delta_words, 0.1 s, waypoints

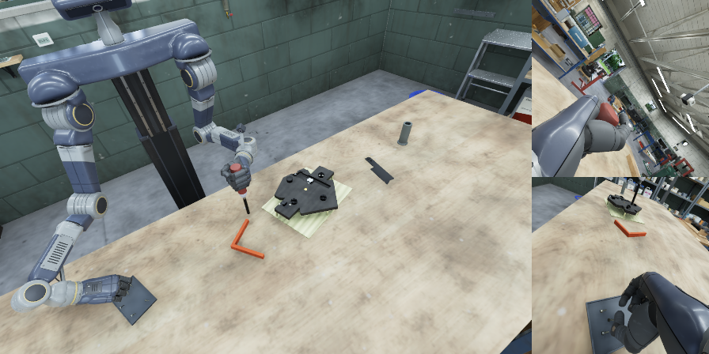R -575 778 360, -5 96 27, 97 -2 25, 1, tips 18 35 106, 19 59 108, 6 43 74, -10 40 66, -22 39 59. L -197 508 539, -69 -13 -71, -72 9 69, 0, tips 36 -63 102, 20 -35 72, 5 -34 71, -9 -31 65, -22 -30 63. Base. Camera 829, -8 68 73, 99 12 0

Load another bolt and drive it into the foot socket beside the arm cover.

R left 4 down 29 near 1 tipaway 1 ccw 5 close 1i500499500m500501500r500500500l500500500 L up 1 tipaway 0 open 1t498498499i501491484m499488488r499488488l500491485 B501501500
